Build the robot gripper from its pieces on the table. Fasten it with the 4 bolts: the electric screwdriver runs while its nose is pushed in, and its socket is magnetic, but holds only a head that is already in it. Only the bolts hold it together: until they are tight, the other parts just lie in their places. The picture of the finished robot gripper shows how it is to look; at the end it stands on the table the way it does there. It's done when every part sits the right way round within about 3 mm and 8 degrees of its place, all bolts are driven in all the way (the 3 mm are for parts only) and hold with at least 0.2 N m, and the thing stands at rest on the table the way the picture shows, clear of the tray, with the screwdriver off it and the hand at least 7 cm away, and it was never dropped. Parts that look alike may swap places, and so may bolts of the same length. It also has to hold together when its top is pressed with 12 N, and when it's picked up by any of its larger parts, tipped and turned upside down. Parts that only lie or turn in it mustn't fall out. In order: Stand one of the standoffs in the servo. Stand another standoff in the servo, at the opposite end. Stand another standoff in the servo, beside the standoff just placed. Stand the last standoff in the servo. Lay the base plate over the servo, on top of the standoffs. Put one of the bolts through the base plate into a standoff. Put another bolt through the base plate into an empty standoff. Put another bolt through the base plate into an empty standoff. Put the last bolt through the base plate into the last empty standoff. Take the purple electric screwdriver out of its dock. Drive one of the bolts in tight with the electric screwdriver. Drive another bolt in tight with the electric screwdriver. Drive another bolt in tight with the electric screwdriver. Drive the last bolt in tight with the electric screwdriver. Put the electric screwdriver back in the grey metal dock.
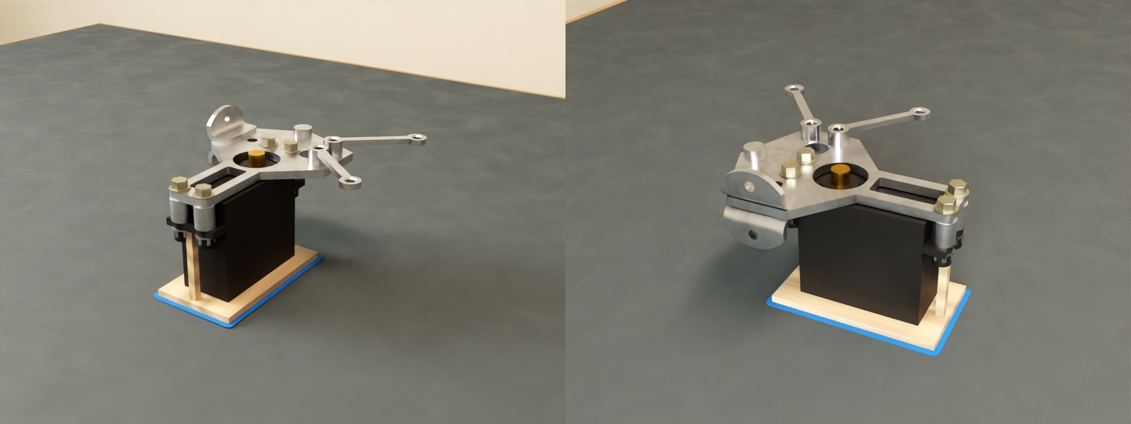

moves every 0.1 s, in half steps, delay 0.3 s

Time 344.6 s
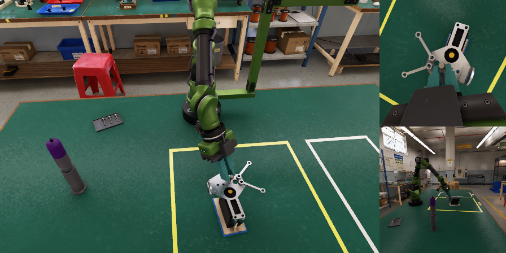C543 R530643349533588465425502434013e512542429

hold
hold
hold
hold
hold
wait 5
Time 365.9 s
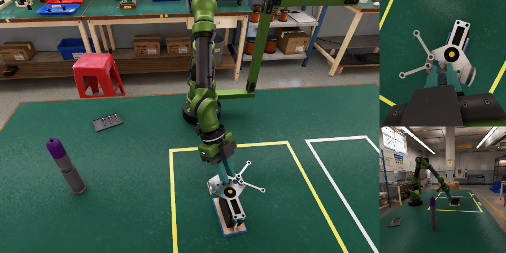C543 R530645349533588465425502434018e511543427

R437462497507532504500
R410472497510546506500
R394484502513554506500
R387494509515558507500
R389498517516560505500
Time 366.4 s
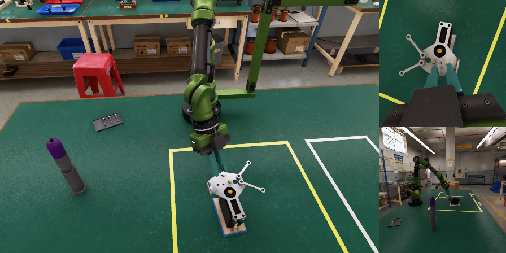C543 R517635349523590463412503452018e513541435

R395500523515560502500
R395502528515560502500
R394504536516560500500
R397504543515560498500
R401504548516560496500
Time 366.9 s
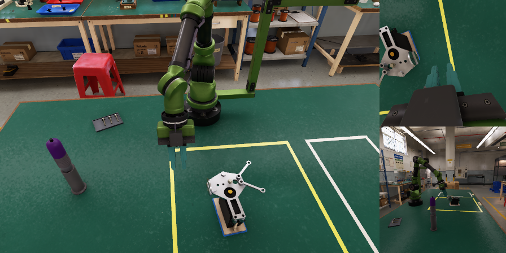C543 R491634353503595468400503499018e511541435

R405504553515560495500
R408504559513560494500
R412504564512560491500
R417506569512560491500
R422510572512560488500
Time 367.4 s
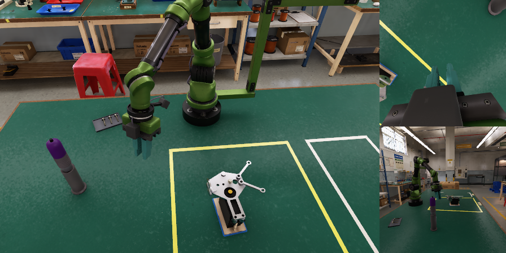C543 R464635365493598484415502552018e508542431

R427510575510560487500
R431510580508560486500
R436512583506560487500
R441512586504562486500
R447512587502562485500
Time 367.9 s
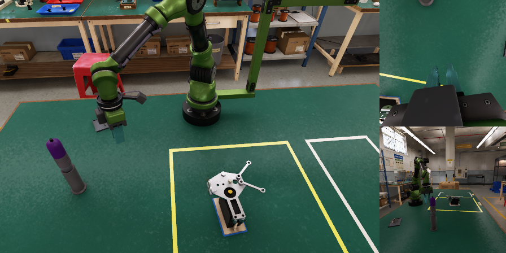C543 R443637384498600497456502590018e501544426

R452514590502560485500
R457516591500560484500
R463518592498562485500
R467518594495562485500
R474522597494562487500
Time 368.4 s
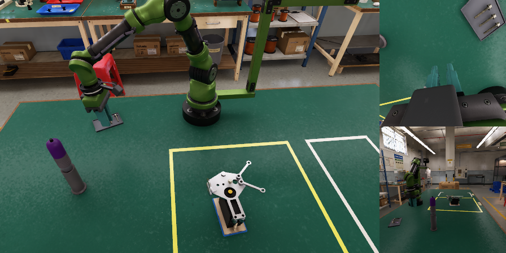C543 R427641409513599497517501598018e488549424

R482526596492562486500e452524506
R489530596491562488500e450534493
R492532595490562489500e446542489
R496536584489556491500e443548489
R499542564491546492500e446552489
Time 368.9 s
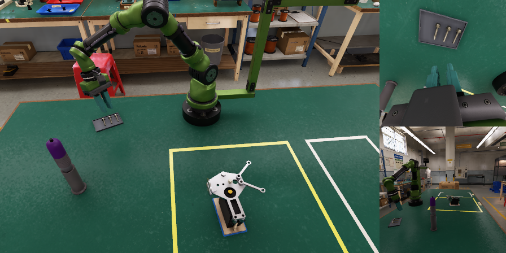C543 R421648435520596480569501573018e475555426

R503544537493530496500e458548484
R505538510498514499500e476540474
R505526496
Re497514486
hold
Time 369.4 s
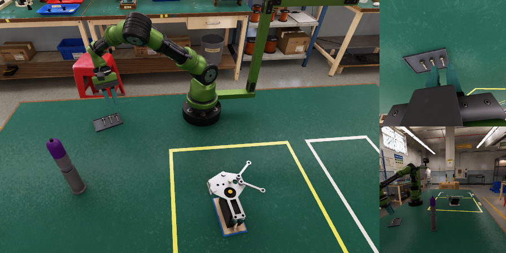C543 R421657449516593467590500544018e464566423

hold
hold
hold
hold
hold
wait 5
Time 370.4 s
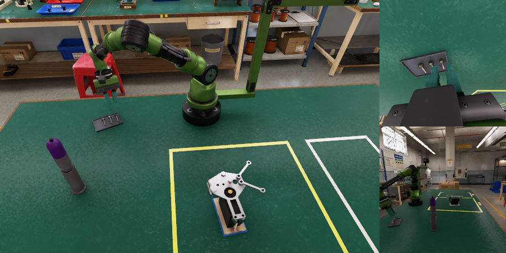C543 R421659448516593468590500544018e462569420

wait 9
R500502500
R501510494e496514488
R503522488500498500500e492528474
R504532486
R506534487
R504528489
R502518492
R501508498
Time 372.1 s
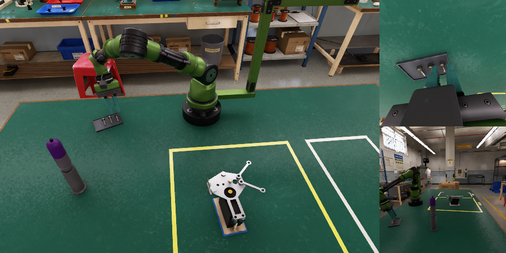C543 R422665445516593468589500545018e461574415

R501504498
R500504500500500500482
hold
hold
hold
hold
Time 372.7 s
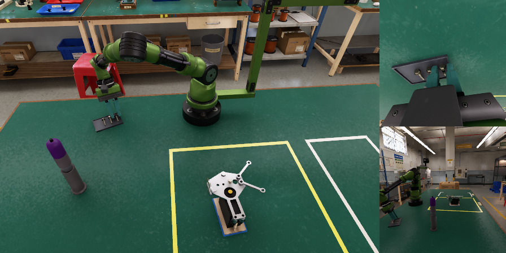C543 R422667444516593468589500545019e461576415

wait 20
Re497510493
Re495528478
Re494548464
Re494560459
Re493564461
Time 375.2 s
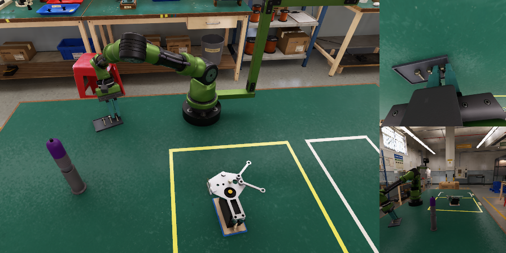C543 R422667445516593468590500545013e460576414

Re496566465
Re495568469
R501496498e498542480
R500480500
R505458496500492500500
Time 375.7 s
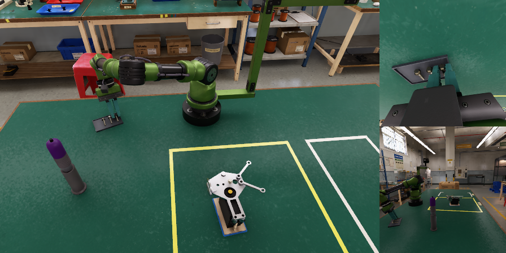C543 R422667445516593468590500544013e459593404

R513440487500480500500
R526434472502462501500
R541438455503442502500
R554446446503430502500e582442468
R560454447504428505500
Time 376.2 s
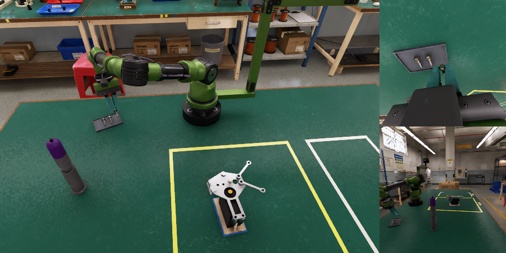C543 R424658443519593470585500553013e462589403

R562458451504428505500
R563460454503426507500e605450481
R561460457502426508500
R560462459502426508500
R560464459501428510500e619462508
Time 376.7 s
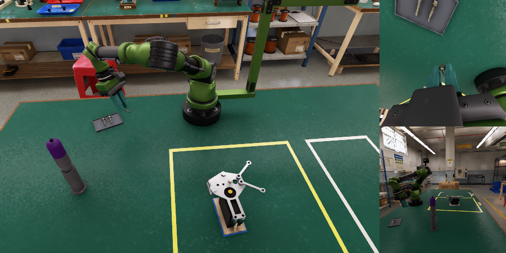C543 R441643428527596491530501595013e490570395

R561464460499428513500
R560466459496428514500
R557468460493428515500e618476541
R555472459491430515500
R554474453487432518500
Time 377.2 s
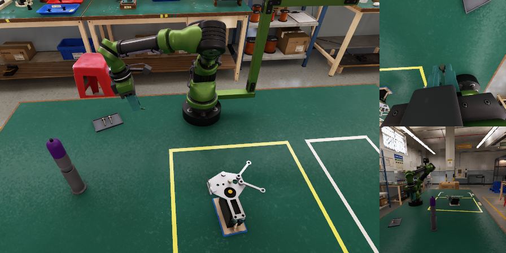C543 R457634418516599506464500593013e522560400

R553478448482432517500
R553478443479432515500e585496565
R553482439476432513500e573504558
R554486434471434513500e563514543
R556490426465438512500e554524526
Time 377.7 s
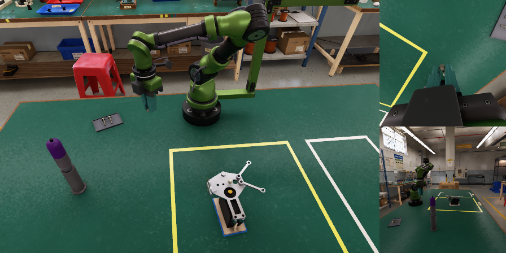C543 R471627405498600497415500553013e549557415

R558492416460440508500e545528511
R563498407456444504500e534530497
R568502403454450498500e527532486
R571506405456456495500e523538477
R572508408457464493500e518532478
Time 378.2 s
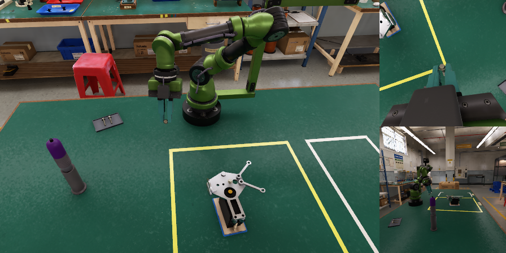C543 R487625384500593463400499498013e563563421

R574512412457470490500
R580516417459474487500e508510498
R582518426460478485500
R585522432461482483500
R581528444465486484500
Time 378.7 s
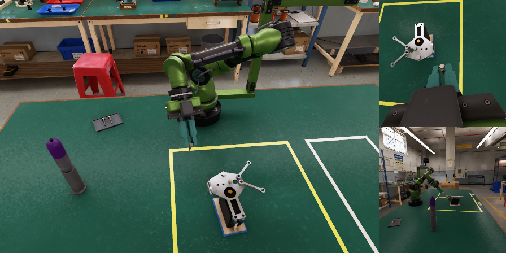C543 R507627361523571434406499466013e567570418

R565538458472490488500
R543544472484494492500
R519540488493498496500
R505530499499500497500
hold
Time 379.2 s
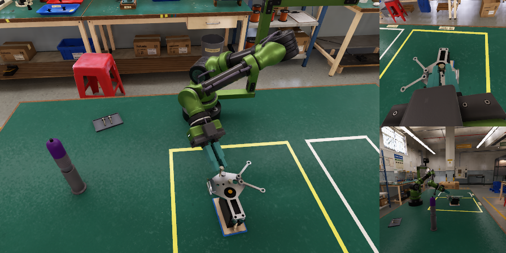C543 R525635347538548421411498455013e571577415

R500504500
hold
hold
hold
hold
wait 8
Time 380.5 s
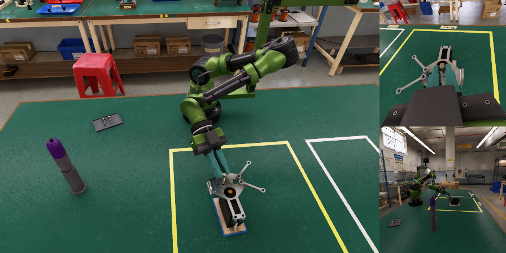C543 R526639347539547421410499455013e571579413

hold
R500504500
R503508499500498500500
R503508499
R501506498
R500506500
hold
R502506501
hold
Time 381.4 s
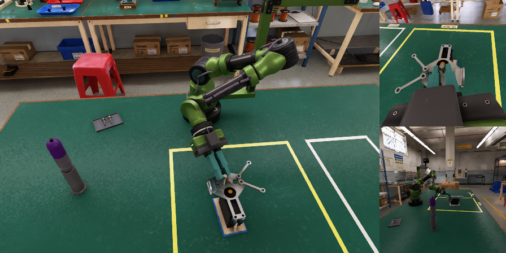C543 R526641347539547421411499455013e570579412

R500502500
hold
hold
hold
hold
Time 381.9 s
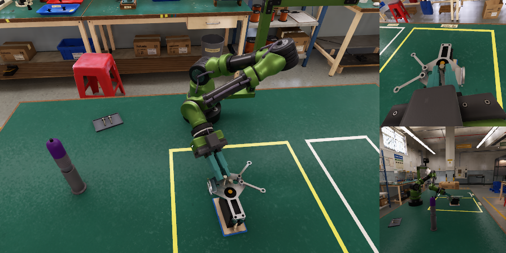C543 R526642347539547421411499455013e570580412

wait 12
R498502499
R497502501498502499500
R499504502
R499506502
R500506500
R502506501
hold
